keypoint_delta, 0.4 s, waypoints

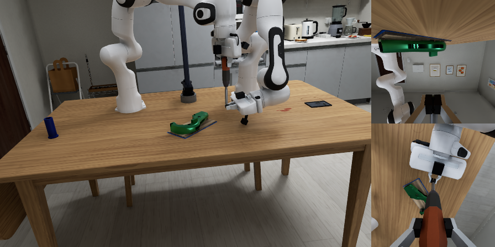R 162 216 1169, 1 100 -1, 34 -1 -94, 30. L 170 417 1169, -99 14 -10, 10 -1 -100, 3. Camera 519, -3 38 92, 100 7 0

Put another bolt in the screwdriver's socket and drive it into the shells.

R501508501510500471489500528 L500499500499499505500499496
